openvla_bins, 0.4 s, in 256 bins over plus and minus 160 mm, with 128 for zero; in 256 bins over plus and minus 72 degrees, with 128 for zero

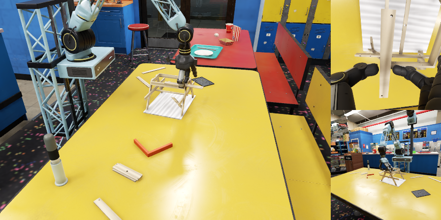R 103 -139 1381, 3 84 54, 35 -52 78, 29, tips 0 -27 158, 30 119 162, 0 25 160, -30 118 163. Base. Camera 729, -1 -87 -49

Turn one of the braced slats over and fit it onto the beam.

122 117 106 129 136 133 47 128 129 128 128 129 127 128 128 128 128 129 126 128 128 128
